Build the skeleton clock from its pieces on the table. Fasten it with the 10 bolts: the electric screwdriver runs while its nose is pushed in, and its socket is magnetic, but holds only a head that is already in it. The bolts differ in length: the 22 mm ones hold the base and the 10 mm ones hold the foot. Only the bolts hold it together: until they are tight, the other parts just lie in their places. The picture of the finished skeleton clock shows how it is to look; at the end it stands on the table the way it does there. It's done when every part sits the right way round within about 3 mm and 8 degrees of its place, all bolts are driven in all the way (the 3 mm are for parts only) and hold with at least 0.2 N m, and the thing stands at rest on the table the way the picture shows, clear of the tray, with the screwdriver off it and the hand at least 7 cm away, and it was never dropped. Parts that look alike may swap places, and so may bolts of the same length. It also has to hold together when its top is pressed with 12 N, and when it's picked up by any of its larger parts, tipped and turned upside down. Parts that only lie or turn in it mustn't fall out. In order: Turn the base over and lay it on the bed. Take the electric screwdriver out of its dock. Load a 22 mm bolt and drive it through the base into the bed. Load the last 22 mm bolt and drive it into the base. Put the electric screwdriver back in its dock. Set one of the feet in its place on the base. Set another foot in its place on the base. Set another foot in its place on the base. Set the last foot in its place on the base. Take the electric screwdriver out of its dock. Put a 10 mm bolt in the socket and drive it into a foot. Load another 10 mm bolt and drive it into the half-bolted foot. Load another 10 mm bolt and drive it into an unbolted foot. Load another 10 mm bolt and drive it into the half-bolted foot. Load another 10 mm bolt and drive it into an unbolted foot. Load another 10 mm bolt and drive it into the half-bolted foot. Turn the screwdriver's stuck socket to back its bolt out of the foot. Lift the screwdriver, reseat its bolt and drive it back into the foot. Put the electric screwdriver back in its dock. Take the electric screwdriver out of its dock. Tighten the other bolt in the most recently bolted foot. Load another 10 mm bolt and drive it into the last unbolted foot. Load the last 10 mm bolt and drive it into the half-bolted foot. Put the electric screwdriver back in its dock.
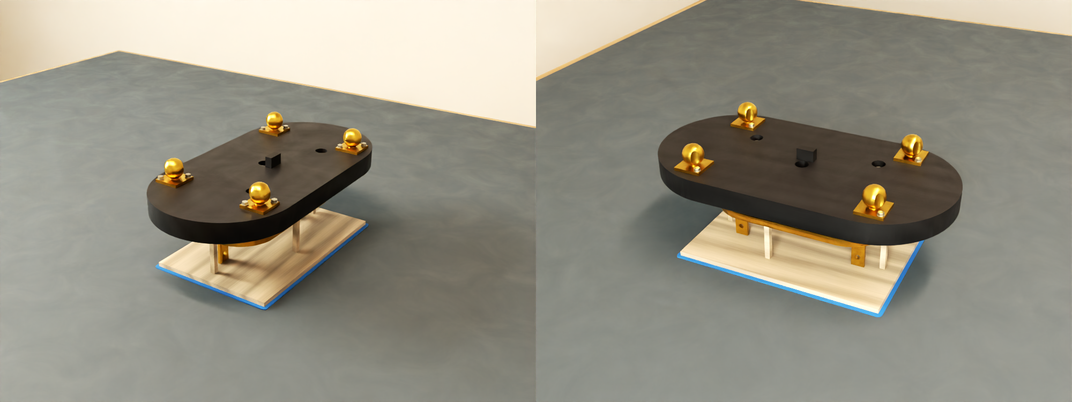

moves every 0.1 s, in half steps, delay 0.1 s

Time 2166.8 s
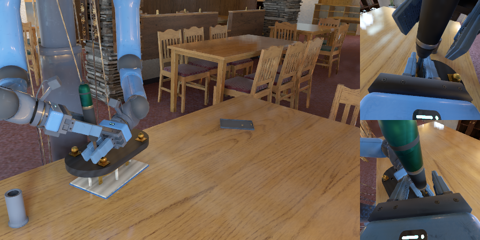C523 R447588454582541540546495411059e371571505 L442607447449535421418508557022e455572570

R497498496504500499500 L493500505504532499500
L493500507502532500500
L493500507502532502500
L495498507504532501500
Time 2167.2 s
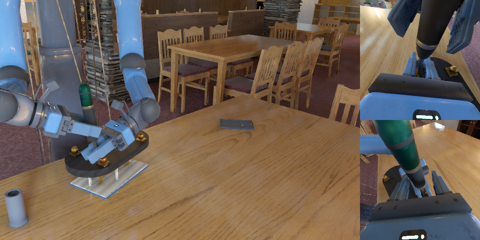C523 R447587453582540541546497411059e371571504 L440607448432536436434507575022e459569561

L495500507504532499500
L497500507504532497500
L497500507504532499500
L497498507502524500500
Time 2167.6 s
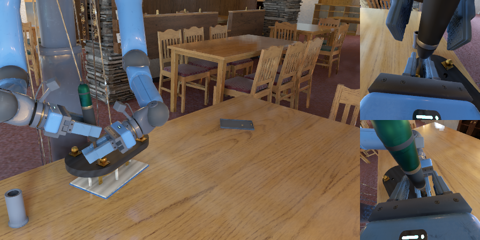C523 R447587453582540541546497411059e371571504 L440607449419538456454505589022e463564550

hold
hold
hold
hold
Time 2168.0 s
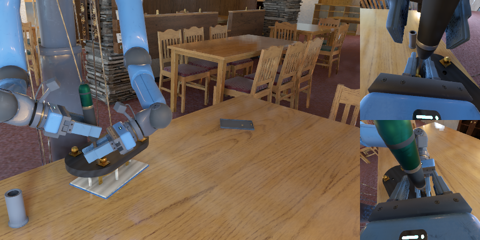C523 R447587453582540541546497411059e371571504 L439607450416538462461505592022e465561544

R500500500
hold
hold
hold
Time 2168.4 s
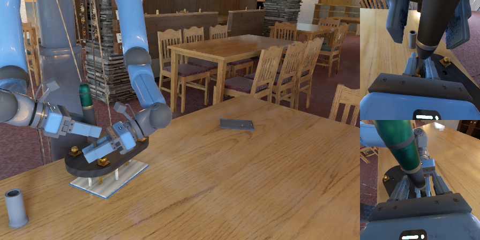C523 R447588453582540541546497411059e371571504 L439607450416538462461505592022e465561545

hold
hold
hold
hold
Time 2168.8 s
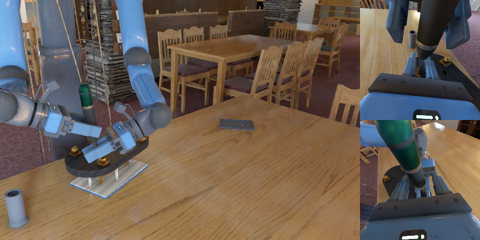C523 R447588454582540541546497411059e371571504 L439607450416538462461505592022e465561545

hold
hold
hold
hold
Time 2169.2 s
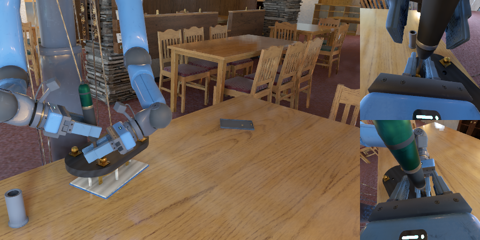C523 R447588453582540541546497411059e371571504 L439607450416538462461505592022e465561545

hold
hold
hold
L500500498500500500478
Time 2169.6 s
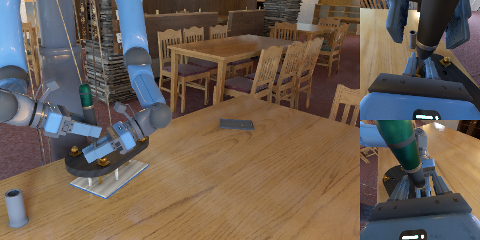C523 R447588453582540541546497411059e371571504 L439607450416538462461505592022e465561545

hold
hold
hold
hold
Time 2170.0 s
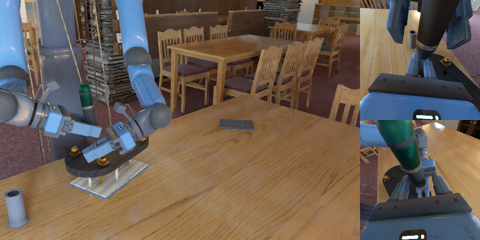C523 R447588454582540541546497411059e371571504 L439607450416538462461505592014e465561544

hold
hold
hold
hold
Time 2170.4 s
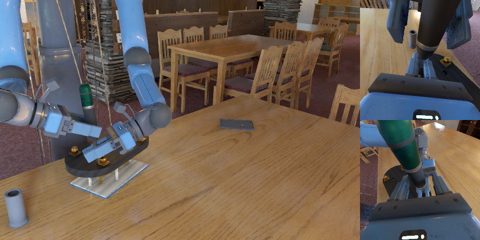C523 R447587454582540541546497411059e371571504 L439607450416539462461505592014e465561544

L502500498500494502500
L501500496498488502500
L501500496498486502500
L501500496500484500500
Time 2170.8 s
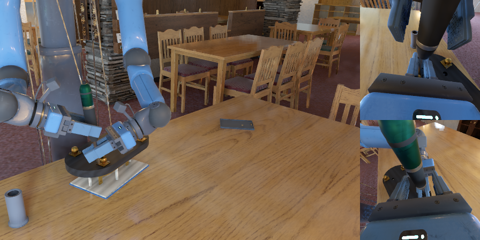C523 R447587454582540541546497411059e371571504 L440607449418538457456504589014e464562547

L503500495500482500500
L501500496498484500500
L502500498498484500500
L501500496498484502500
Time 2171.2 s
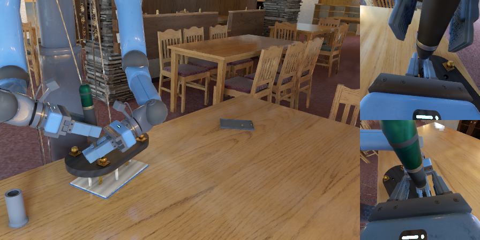C523 R447587454582540541546497411059e371571504 L440607449424539448445505583014e462566552

L501500496500484502500
L502498498500484500500
L504498497500484500500
L504498497498482502500
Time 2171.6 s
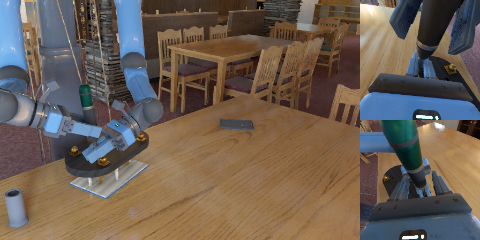C523 R447588453582540541546497411059e371571504 L441607448431538439435505576014e460568558

L504498497498484502500
L502500500500484500500
L504500499500484500500
L504500499502484502500
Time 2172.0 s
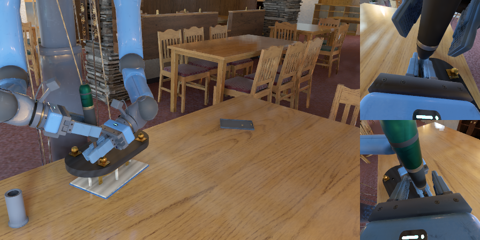C523 R447588453582540541546497411059e371571504 L441607447439537430426506567014e458570563

L504500499502484502500
L504500499502484502500
L504500499502484502500
L504500499502484502500
